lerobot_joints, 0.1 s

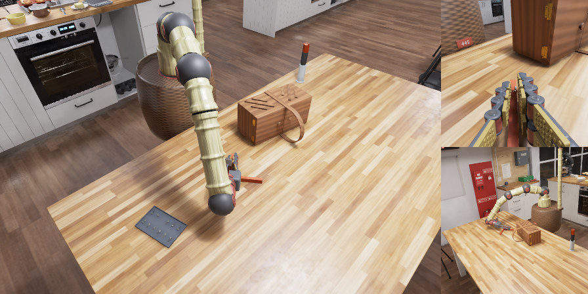R joints 27 73 19 49 25 109 16, 521 -119 796, -60 75 -27, 78 62 0, 10. Torso joints 225. Base. Camera 1090 -684 1587, -55 49 -67, 68 73 -2
{"j1.pos": 26.6, "j2.pos": 73.1, "j3.pos": 19.2, "j4.pos": 48.7, "j5.pos": 25.4, "j6.pos": 109.3, "j7.pos": 16.1, "grip.pos": 8, "t1.pos": 225.0, "forward.pos": 0.0, "left.pos": 0.0, "turn_left.pos": 0.0}

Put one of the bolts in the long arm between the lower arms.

{"j1.pos": 26.5, "j2.pos": 73.3, "j3.pos": 19.3, "j4.pos": 48.6, "j5.pos": 25.5, "j6.pos": 109.1, "j7.pos": 16.0, "grip.pos": 8, "t1.pos": 225.0, "forward.pos": 0.0, "left.pos": 0.0, "turn_left.pos": 0.0}
